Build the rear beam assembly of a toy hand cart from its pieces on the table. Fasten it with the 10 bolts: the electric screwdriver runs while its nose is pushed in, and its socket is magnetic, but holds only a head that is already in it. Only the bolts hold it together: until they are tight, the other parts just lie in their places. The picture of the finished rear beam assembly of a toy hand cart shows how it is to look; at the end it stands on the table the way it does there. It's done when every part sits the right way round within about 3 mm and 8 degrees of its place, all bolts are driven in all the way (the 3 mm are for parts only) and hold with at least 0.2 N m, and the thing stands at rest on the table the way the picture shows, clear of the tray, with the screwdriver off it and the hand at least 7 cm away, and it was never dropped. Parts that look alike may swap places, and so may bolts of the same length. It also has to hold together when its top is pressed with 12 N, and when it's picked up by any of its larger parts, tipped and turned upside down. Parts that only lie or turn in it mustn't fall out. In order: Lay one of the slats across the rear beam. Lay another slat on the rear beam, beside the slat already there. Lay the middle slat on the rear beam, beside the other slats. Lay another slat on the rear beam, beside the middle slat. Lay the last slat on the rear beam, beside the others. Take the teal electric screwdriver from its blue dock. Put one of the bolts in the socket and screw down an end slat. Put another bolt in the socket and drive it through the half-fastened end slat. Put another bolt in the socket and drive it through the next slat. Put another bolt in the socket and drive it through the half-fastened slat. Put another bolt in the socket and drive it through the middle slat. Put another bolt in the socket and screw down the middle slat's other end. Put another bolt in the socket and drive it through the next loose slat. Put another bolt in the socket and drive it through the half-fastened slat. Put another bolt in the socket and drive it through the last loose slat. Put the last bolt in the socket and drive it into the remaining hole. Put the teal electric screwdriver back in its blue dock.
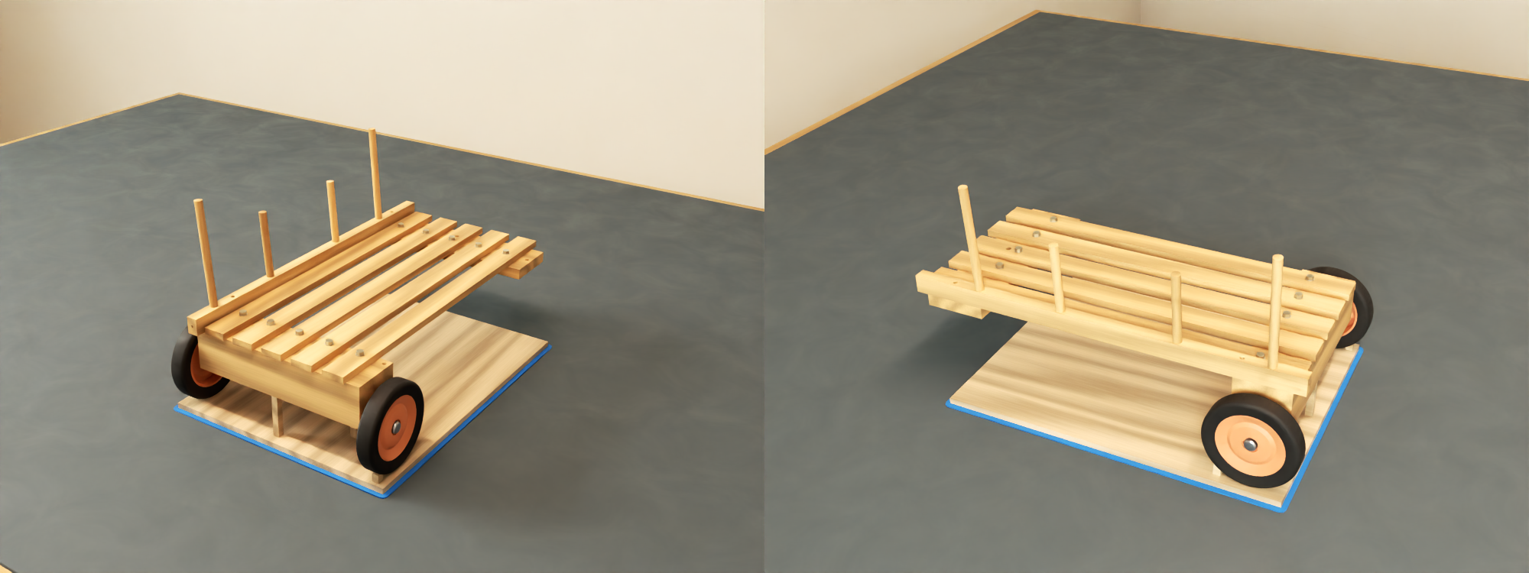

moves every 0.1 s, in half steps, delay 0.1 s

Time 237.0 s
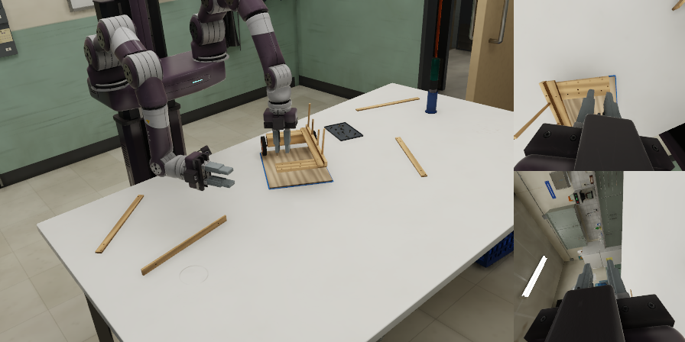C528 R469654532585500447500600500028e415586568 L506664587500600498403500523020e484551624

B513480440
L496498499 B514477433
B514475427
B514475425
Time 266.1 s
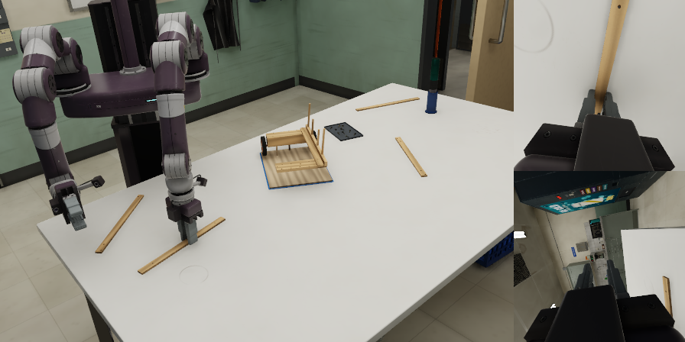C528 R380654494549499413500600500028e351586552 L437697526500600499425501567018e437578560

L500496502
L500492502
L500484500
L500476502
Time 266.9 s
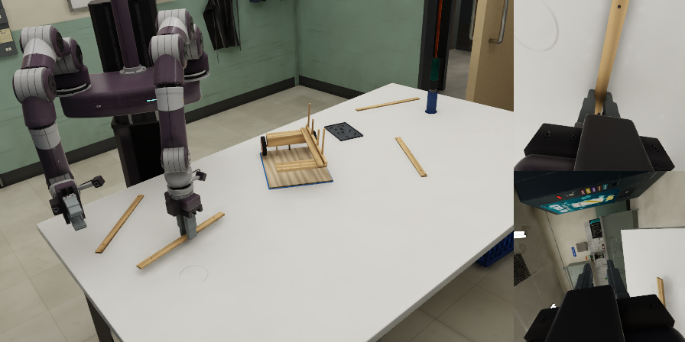C528 R380654494549499413500600500028e351586552 L437693526500600499425500567018e437574561

hold
hold
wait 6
L503494505
L508486508500498500500
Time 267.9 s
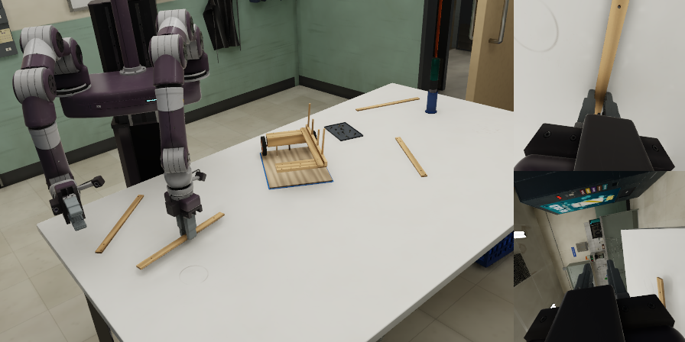C528 R380654494549499413500600500028e351586552 L437693526500600499425500567018e437575561

L516474512500494500500
L526462521500492500500
L535446527500488500500
L545432533500486500500
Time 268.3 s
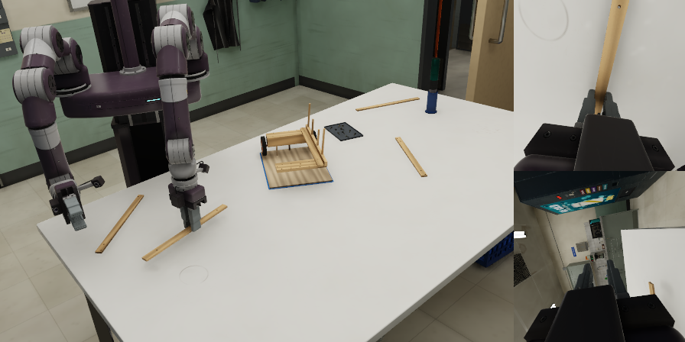C528 R380654494549499413500600500028e351586552 L441687529500600499423501563018e439569562

L553422537502484500500
L554420540502484500500
L554420542502482499500
L553418544502482499500
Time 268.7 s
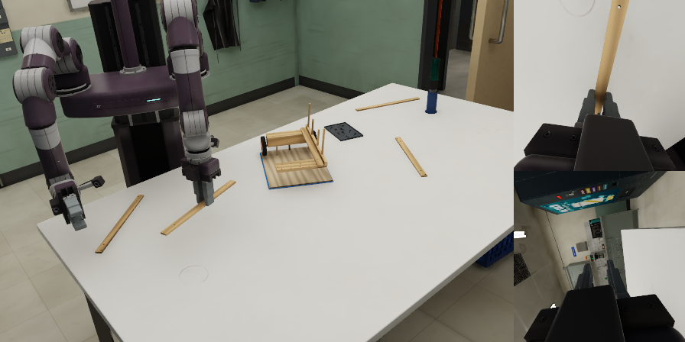C528 R380654494549499413500600500028e350587552 L452671537499600498416500554018e446554569

L550422541502484499500
L544436533502486500500
L535452527502490500500
L524466518502494499500
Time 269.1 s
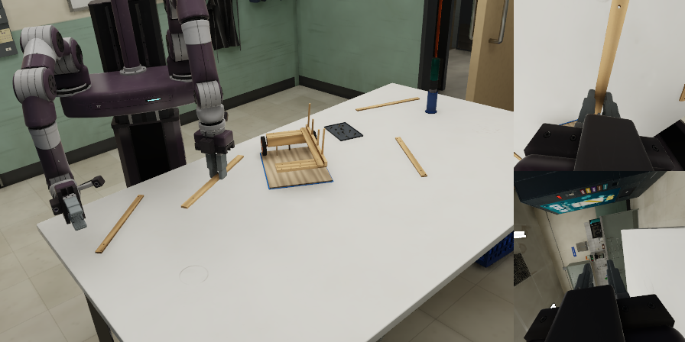C528 R380654494549499413500600499028e350587552 L462656544499600498410500544018e452540578

L514478511500496498500
L506490508
hold
hold
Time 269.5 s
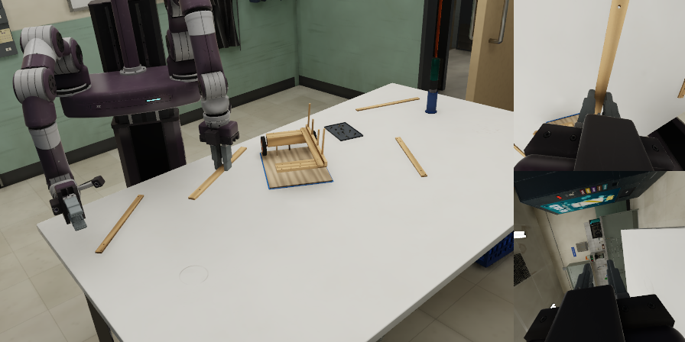C528 R380654494549499413500600500028e351587552 L465653546500600499409501542018e453536582

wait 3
B499501504
B497505515
B493509529
B490514543
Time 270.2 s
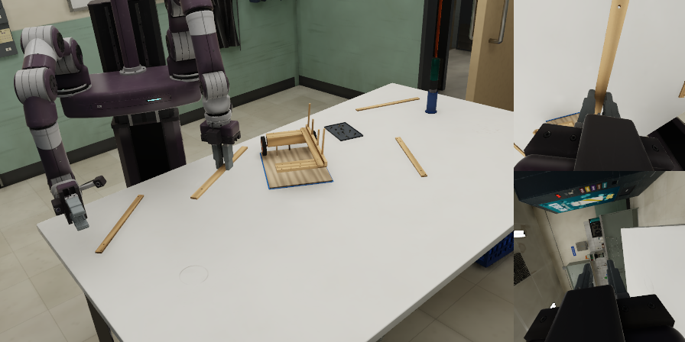C528 R383655494551499414501600500028e353586552 L467653548501600499408501540018e455536584

B487517555
B485520565
B483522572
B482523576
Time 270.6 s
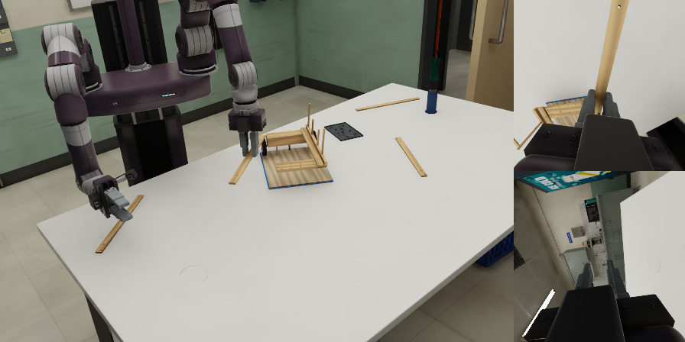C528 R412654502563499422500600500028e373586553 L487653567500600499403501526018e469536601

B481523576
B482522573
B484520565
B487517556
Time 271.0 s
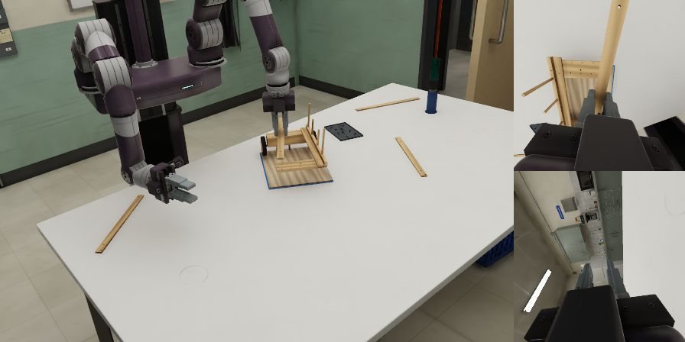C528 R451654520578499438500600500028e401586562 L509653600500600499400500504018e485536629

B490513544
B493509531
B497505515
hold
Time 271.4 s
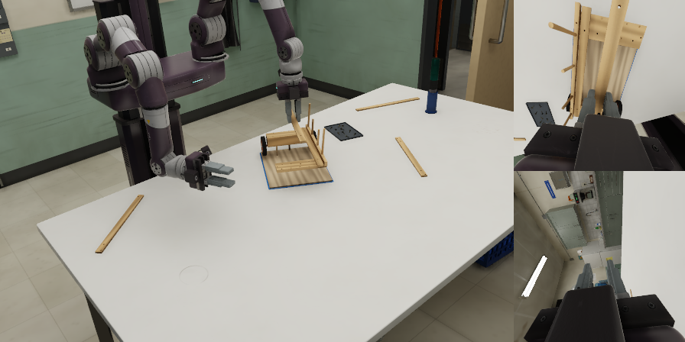C528 R472654535586500449500600500028e417587569 L519653622500600499400500490018e491536647

hold
hold
hold
hold
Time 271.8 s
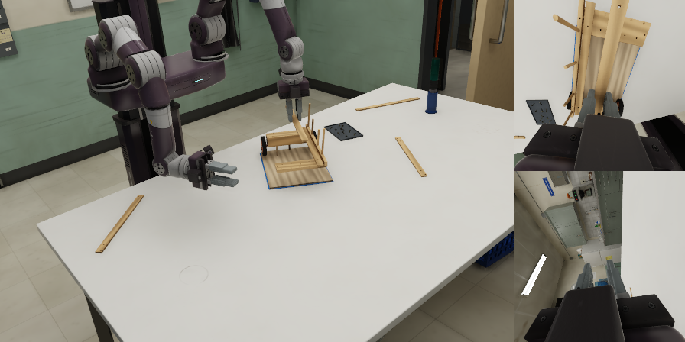C528 R473655535586500450501600500028e418587570 L520653623501600499401501490018e492536648

hold
hold
hold
hold
hold
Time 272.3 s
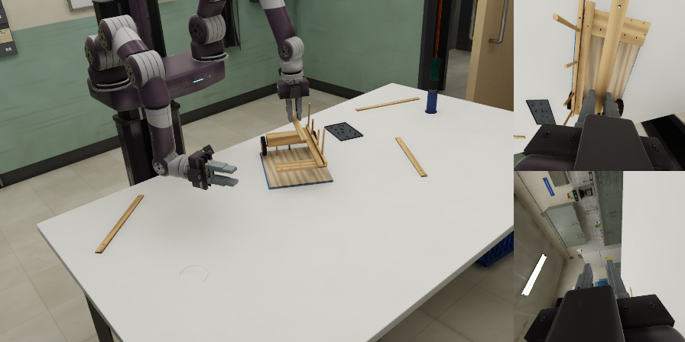C528 R473654535586500450500600500028e418587570 L520653623501600499401501490018e492536648

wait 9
R502498509500498500500
R506498518500496500500 L498498500
R514496534500492500500
R523494551500488500500 L498498500500502500500
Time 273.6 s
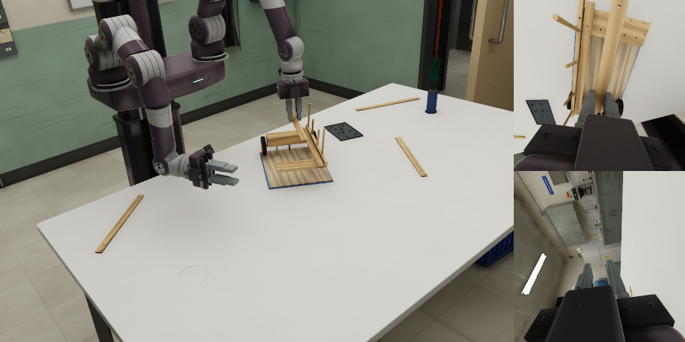C528 R474654537587500451500600500028e419586570 L519653623501600499401501490018e492536648

R533494569500484500500
R541496586500480500500 L500498500
R546496593500476500500
R544496591500476500500
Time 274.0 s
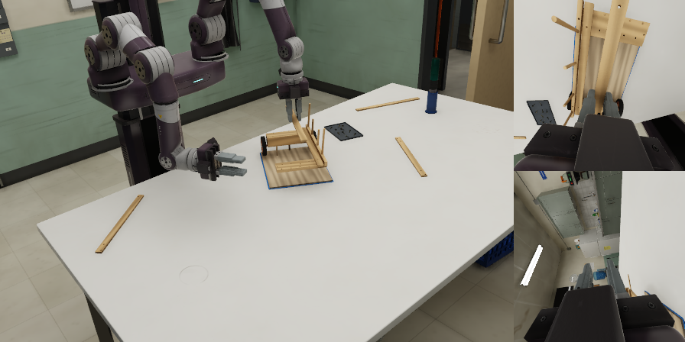C528 R480654551592500461500600500028e424585576 L519653622501600499400501491018e492536648

R543496586500478500500
R541496586500478498500
R539496587500476498500
R537496587500476500500
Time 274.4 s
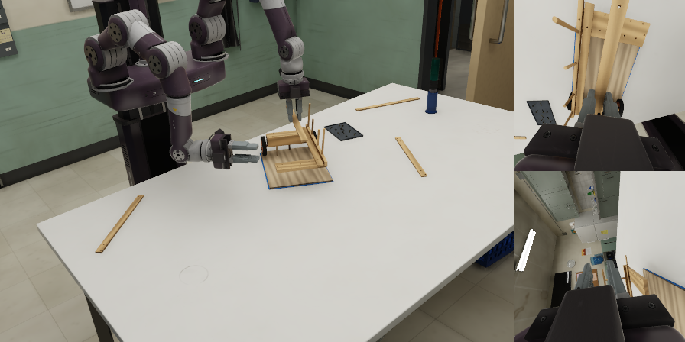C528 R490653569597500476500600500028e432585584 L520653622501600499400501491018e492536648

R537494587498478500500
R539494587498478500500
R540494590500476500500
R541494594500476500500
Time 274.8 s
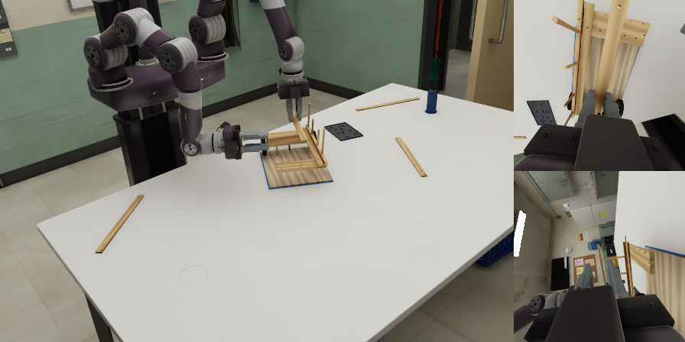C528 R498653587600500492500600500028e438584593 L520653622501600499400501491018e492536648

R537494585500478500500
R529496569500482500500
R517498547500488500500
R510498529500492500500
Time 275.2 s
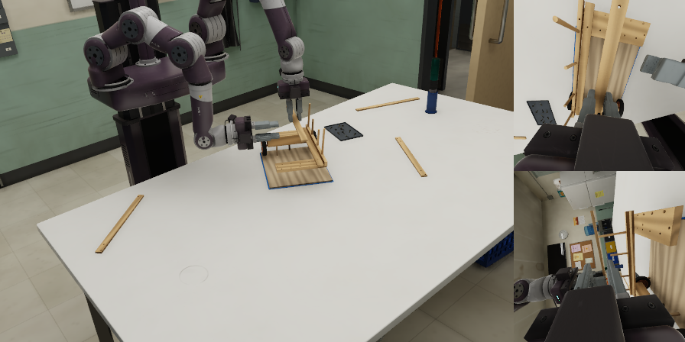C528 R506652605600500507500600500028e443584603 L520653622501600499400501491018e492536648

R505496514
hold
R498498501
hold
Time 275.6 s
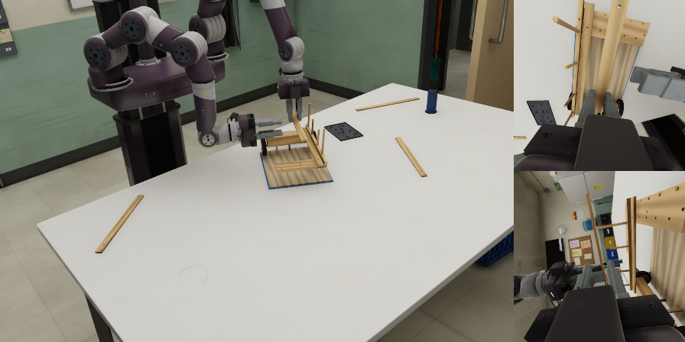C528 R508652609599500510500600500028e443584605 L520653622501600499400500491018e492536648

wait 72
R500498500
R504498501
R512498501
R522500503
R530502505
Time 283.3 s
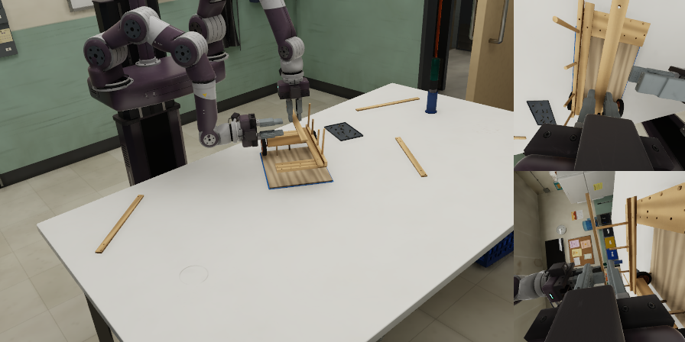C528 R510652609599500510500600500028e444584605 L520653622501600499400501491018e492536648

R535502506
R536498504
R530498503
R522498503
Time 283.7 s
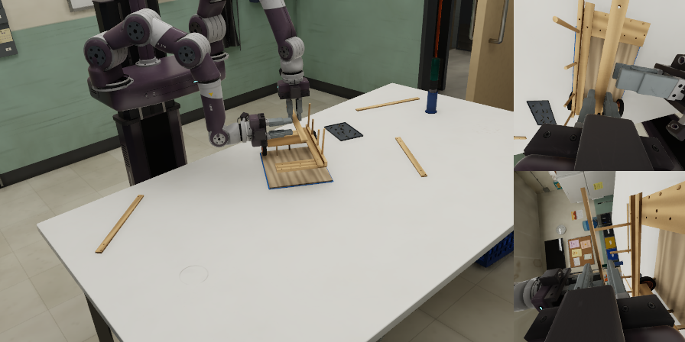C528 R517653610599500510500600500028e446586608 L520653622501600499400501491018e492536648

R516498502
R510496500
R504498501
R500500502
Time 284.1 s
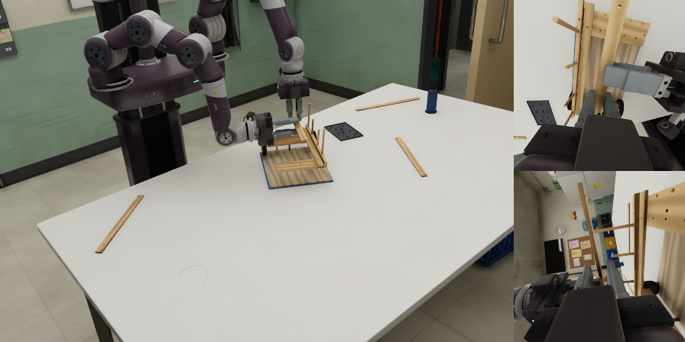C528 R522652610599500510500600500028e447586609 L520653622501600499400501491018e492536648

hold
hold
R498498500500500500494
hold
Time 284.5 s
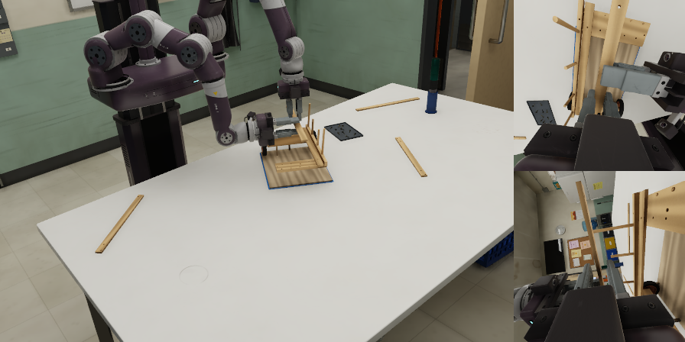C528 R522653610599500510500600500028e447586609 L520653622501600499400500491018e492536648

R498496500500500500494
hold
R496498501500500500494
hold
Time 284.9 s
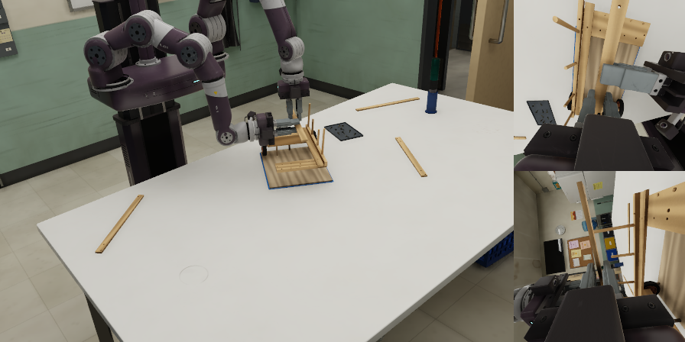C528 R522652610599500510500600500010e447586609 L520653622501600499400500491018e492536648

R498498501500500500497
hold
R498498500500500500497
hold
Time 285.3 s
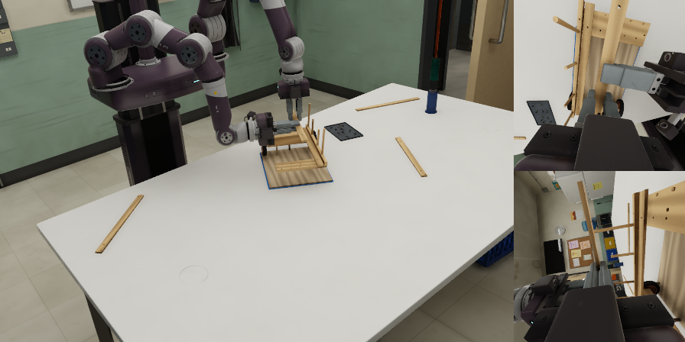C528 R522653610599500510500600500005e447586609 L520653622501600499400500491018e492536648

hold
R498498501500500500504
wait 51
L496498499500500500522
hold
hold
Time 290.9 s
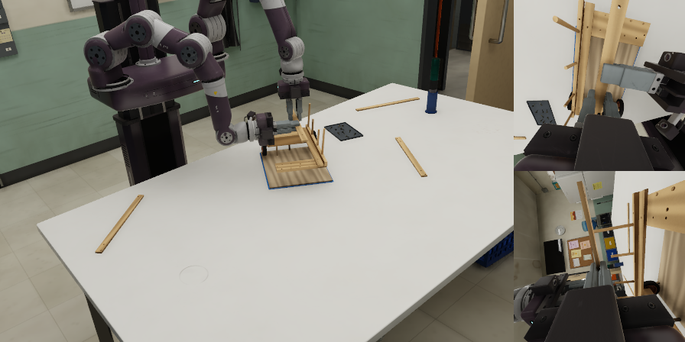C528 R522653610599500510500600500005e447586609 L520653622501600499400500491018e492536648

L498498501
hold
hold
L496494499
L496490499
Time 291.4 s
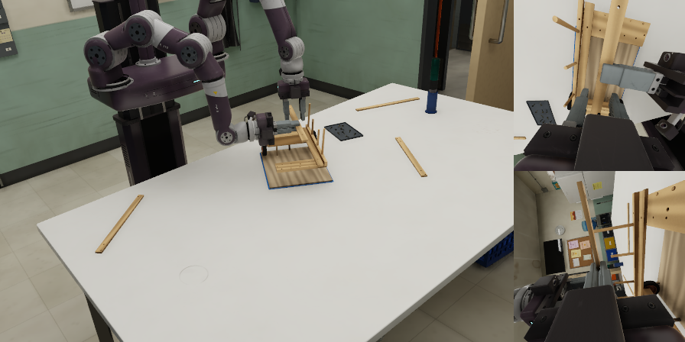C528 R522653611599500510500600500005e447586609 L520653622500600499400500491040e492537648

L496484501
R496504501 L498472501
R495510503 L498462501
R494526509500500498500 L498456501
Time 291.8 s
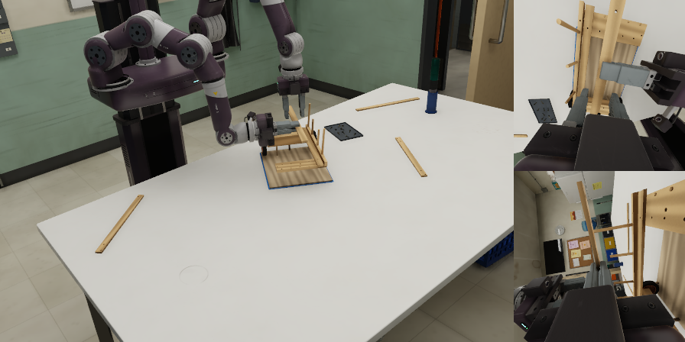C528 R522654611599500510499600500005e447587609 L520649622501600499400500491040e490534649

R491540512 L498458501
R490554514 L498466501
R495556513 L498476500
R502552509
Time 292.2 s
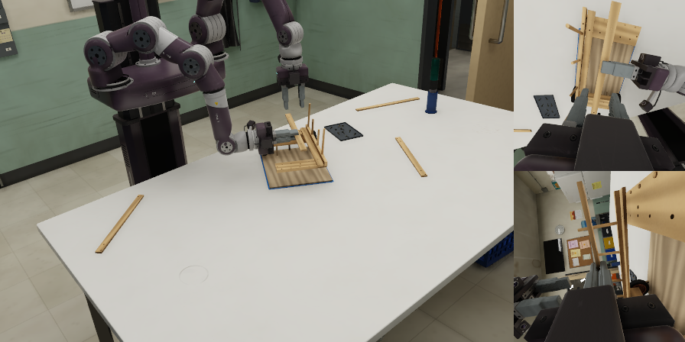C528 R521663613599499510501600500005e447595610 L519641623501600499400501491040e487529652

R507542504 L498494500
R512532501 L498498501
R512524501
R512516503
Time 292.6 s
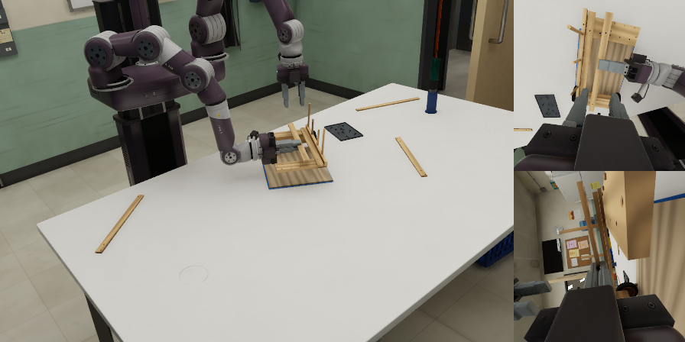C528 R524672614599499510501600500005e446606612 L520640623500600499400500491040e487529652

R510512502
R506506501
R500502500
hold
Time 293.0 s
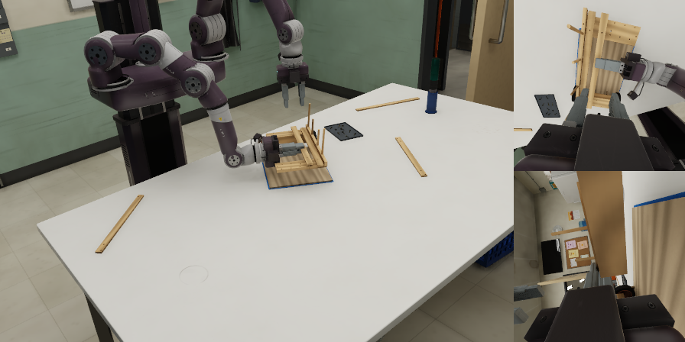C528 R526674614599500510500600500005e445610613 L520640623500600499400500491040e487529652

R498498500
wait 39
R502500500
R506502501
R504504501
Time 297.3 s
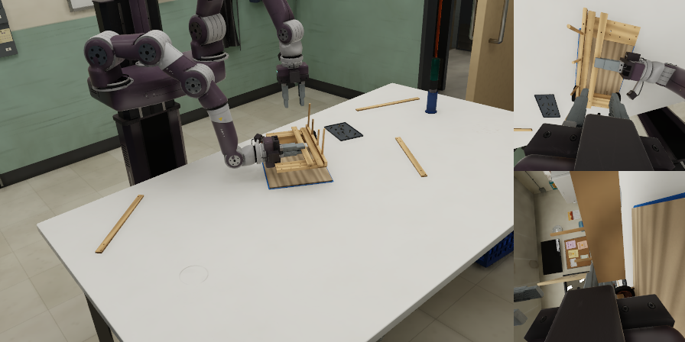C528 R527675614599500510500600500005e445610613 L520640623500600499400500491040e487529652

R500504500
R498502500
hold
R496500501
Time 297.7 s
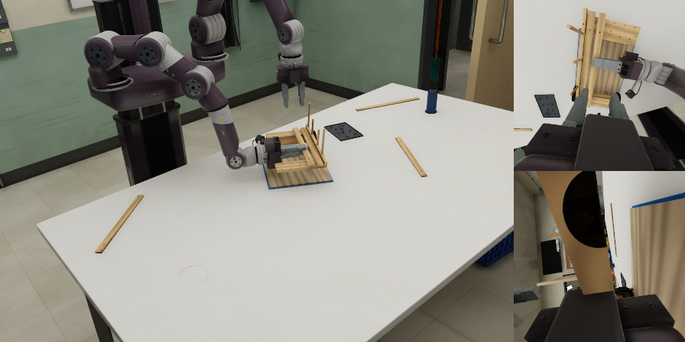C528 R527676614599500510500600500005e445612613 L520640623500600499400500491040e487529652

R496502501
hold
R498500501
R498502500
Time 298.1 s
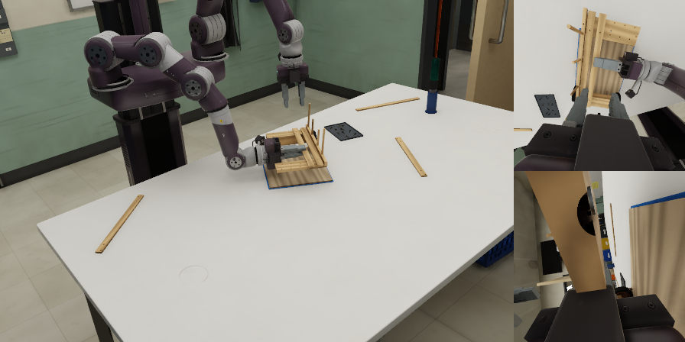C528 R527676614599500510500600500005e445612613 L520640623500600499400500491040e487529652

hold
R498502500
R498504501
hold
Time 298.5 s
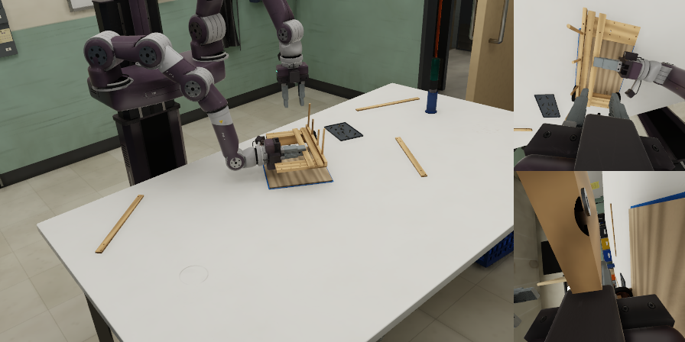C528 R527677614599499510501600500005e445613613 L519640623500600499400500491040e487529652

R498498500
hold
hold
hold
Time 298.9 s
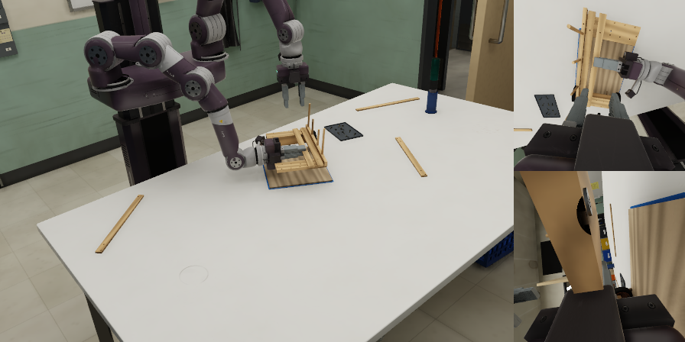C528 R527677614600500510500600500005e445613613 L520640623500600499400500491040e487529652

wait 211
R498498501 L500500502
L505506505
R498498501500500500515 L516514510500500500505
R498498501500500500511 L531526516500502500500
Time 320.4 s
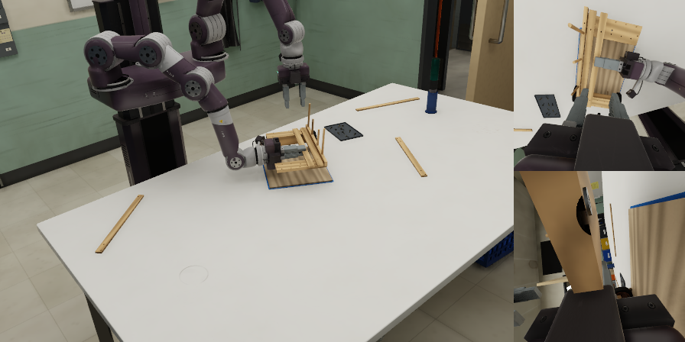C528 R527677614599500510500600500005e445613613 L521641623500600499400500491040e488529652

L546534523
L560534533500502498497
R496498499 L572530542500504498500
R494498501 L580518544
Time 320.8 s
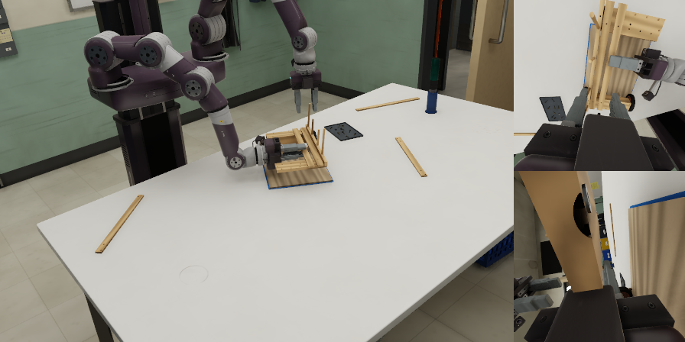C528 R527677614599500510500600500016e445612613 L532649629500600499400500492042e495535653

R488498499 L582512542500504498500
R480496499 L577514539
R471496499498500500500 L568524535500502498500
R466494498492500498500 L556542532500502498500
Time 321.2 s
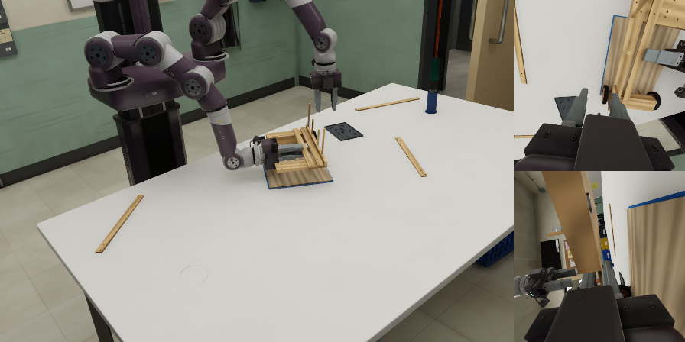C528 R524676614599500510500600500016e445612613 L549653637500600499400500495042e506542657

R464492496480500497500 L547562528500502498500
R464486496466500496500 L538580521500502498500
R466480496450500494500 L535588519
R468472495434498492500 L531580518
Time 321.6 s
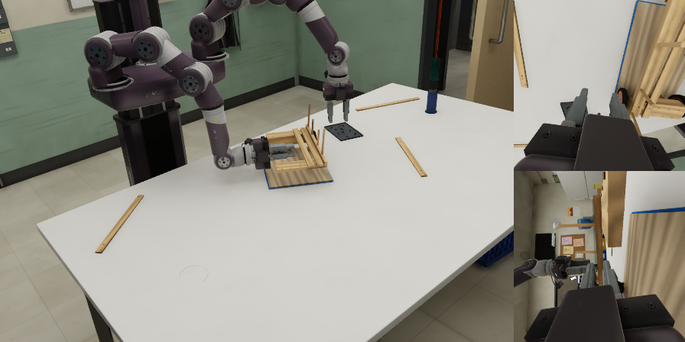C528 R517675613600501510501598482016e444608611 L559667643499600500400499496042e515555659

R470468495424498492500 L525566516
R470468495420500491500 L517546508
R468468495418500491500 L509528504500502498500
R470468495420498491500
